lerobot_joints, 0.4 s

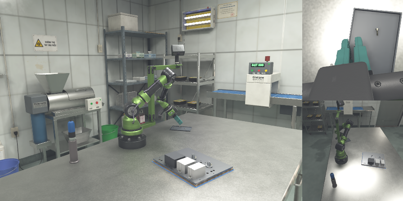R joints -56 48 56 117 -122 79 107, 38 457 802, 48 42 -77, 65 -76 0, 10. Camera 948 -901 1259, -65 74 -18, 75 66 -2
{"j1.pos": -55.5, "j2.pos": 48.5, "j3.pos": 55.6, "j4.pos": 117.3, "j5.pos": -122.1, "j6.pos": 78.6, "j7.pos": 107.5, "grip.pos": 11}

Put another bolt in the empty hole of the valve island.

{"j1.pos": -56.7, "j2.pos": 49.6, "j3.pos": 55.0, "j4.pos": 118.3, "j5.pos": -126.2, "j6.pos": 81.5, "j7.pos": 109.5, "grip.pos": 11}
